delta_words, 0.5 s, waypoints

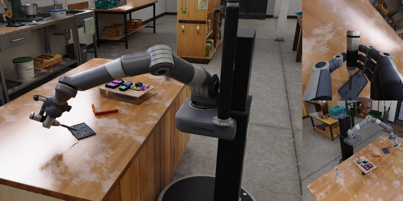R -501 638 1290, -55 73 41, 3 -47 88, 27, tips 0 -28 176, 30 23 177, 0 23 178, -30 23 177. Base. Camera 751, -1 39 92, 100 2 0

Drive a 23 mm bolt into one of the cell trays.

R right 31 down 11 away 32 cw 19 close 15t500527489i500488496m500486495r500485494 B500500500
